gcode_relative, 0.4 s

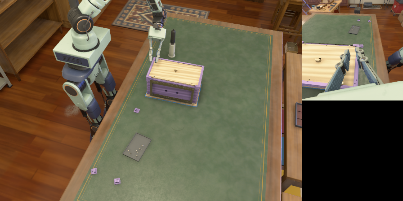R 390 99 977, 15 -85 -51, -94 -28 20, 20. Base. Camera 738 -1001 2000, -20 60 -77, 95 31 -1

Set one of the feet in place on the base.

G91 G1 X-15.1 Y-77.7 Z-6.6 A17.3 B7.1 C-5.8 S19.6
